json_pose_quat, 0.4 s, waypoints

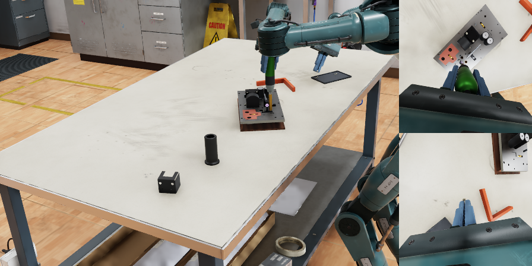R 446 -306 82, 17 49 -85, 72 53 45, 2. L 479 86 205, 23 -12 -97, -44 -90 1, 34. Base. Camera -280 1661 776, 51 -75 -42, -84 -53 -7
{"right": {"position": [0.446, -0.306, 0.082], "rotation": [0.027, -0.404, -0.874, -0.269], "gripper": 0.002}, "left": {"position": [0.479, 0.086, 0.205], "rotation": [0.032, 0.966, -0.223, 0.124], "gripper": 0.034}, "base": [0.000, 0.000, 0.000]}

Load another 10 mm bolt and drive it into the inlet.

{"right": {"position": [0.423, -0.210, 0.094], "rotation": [0.137, -0.543, -0.709, -0.428], "gripper": 0.000}, "left": {"position": [0.479, 0.086, 0.202], "rotation": [0.031, 0.967, -0.223, 0.123], "gripper": 0.000}}
